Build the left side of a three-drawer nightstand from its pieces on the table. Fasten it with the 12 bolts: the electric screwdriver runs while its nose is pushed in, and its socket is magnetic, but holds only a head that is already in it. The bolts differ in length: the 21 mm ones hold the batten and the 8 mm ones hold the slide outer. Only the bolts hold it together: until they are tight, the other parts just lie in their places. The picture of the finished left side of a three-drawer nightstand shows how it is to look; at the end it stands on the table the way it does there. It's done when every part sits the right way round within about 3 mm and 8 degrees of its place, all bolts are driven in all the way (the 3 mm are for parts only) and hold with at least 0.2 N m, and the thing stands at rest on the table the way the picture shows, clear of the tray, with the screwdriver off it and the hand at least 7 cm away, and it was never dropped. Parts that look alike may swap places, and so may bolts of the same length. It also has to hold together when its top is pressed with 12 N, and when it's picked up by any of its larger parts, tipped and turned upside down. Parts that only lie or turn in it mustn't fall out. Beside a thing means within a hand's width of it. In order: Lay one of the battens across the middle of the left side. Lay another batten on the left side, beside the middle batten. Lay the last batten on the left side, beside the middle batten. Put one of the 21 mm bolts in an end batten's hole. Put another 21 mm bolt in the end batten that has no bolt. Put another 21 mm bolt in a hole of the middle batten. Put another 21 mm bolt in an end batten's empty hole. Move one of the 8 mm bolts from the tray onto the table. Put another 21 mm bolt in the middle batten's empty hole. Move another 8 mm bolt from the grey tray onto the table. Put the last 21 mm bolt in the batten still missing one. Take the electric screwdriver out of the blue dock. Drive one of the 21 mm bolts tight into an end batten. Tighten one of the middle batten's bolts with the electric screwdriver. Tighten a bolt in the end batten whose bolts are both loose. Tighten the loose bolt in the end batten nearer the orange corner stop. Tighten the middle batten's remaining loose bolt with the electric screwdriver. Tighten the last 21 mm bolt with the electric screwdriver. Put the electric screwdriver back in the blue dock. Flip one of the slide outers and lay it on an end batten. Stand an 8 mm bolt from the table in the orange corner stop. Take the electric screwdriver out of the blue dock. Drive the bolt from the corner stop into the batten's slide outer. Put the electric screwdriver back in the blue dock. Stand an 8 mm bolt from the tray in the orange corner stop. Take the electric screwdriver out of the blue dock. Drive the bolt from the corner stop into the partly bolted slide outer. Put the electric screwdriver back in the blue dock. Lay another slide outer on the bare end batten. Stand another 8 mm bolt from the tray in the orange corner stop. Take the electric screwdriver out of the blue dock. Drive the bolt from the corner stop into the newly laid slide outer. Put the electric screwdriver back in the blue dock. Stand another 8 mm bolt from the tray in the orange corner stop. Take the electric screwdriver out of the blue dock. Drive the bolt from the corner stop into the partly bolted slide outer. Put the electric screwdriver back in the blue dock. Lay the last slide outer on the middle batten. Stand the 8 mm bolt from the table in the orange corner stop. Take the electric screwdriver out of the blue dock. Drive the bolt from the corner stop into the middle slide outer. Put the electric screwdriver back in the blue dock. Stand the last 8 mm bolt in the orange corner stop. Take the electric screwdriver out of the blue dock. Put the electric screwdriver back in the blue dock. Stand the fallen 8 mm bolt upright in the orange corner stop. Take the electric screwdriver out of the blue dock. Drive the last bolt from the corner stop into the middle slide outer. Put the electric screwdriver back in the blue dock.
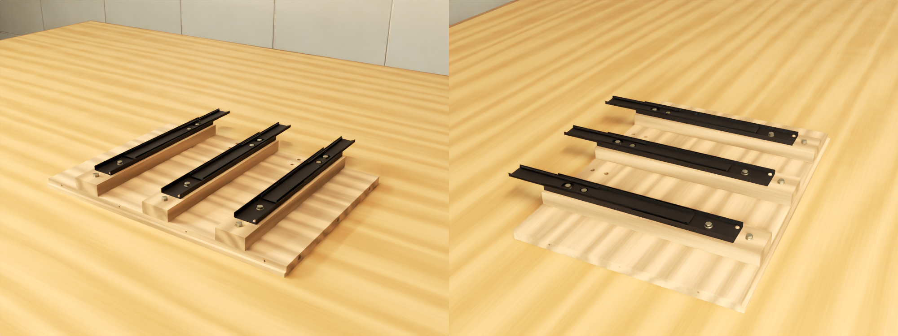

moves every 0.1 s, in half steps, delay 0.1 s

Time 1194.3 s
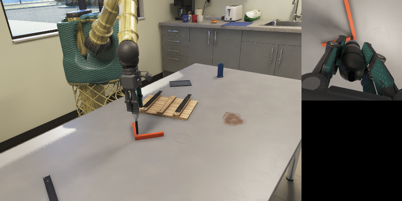C525 R475612478502600501463501407033e469488579

R505498503499500504500
hold
R502496502500500502500
R500498502
R501500504
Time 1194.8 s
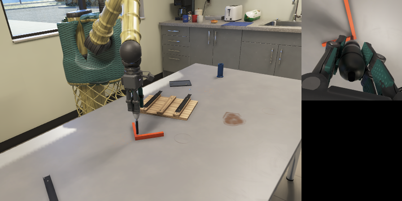C525 R476612478499600501463500407033e472489579

hold
R500498502
hold
R500500502
R500496502
